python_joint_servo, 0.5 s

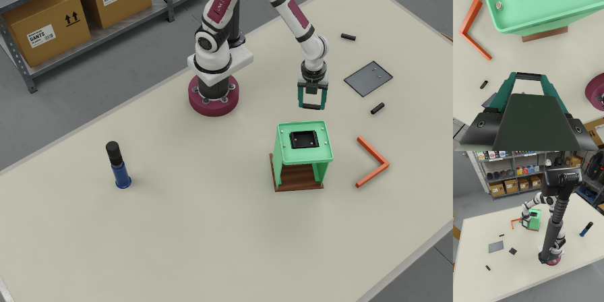R joints -23 12 123 -6 46 56, 301 145 916, 6 10 -99, -76 -64 -11, 53. Camera 899 -643 2135, -43 33 -84, 61 79 0
arm.servo_j([-0.399, 0.218, 2.149, -0.102, 0.799, 0.983])
arm.gripper.move(0.053)

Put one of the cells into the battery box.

arm.servo_j([-0.241, 0.048, 2.015, -0.348, 1.059, 0.678])
arm.gripper.move(0.044)
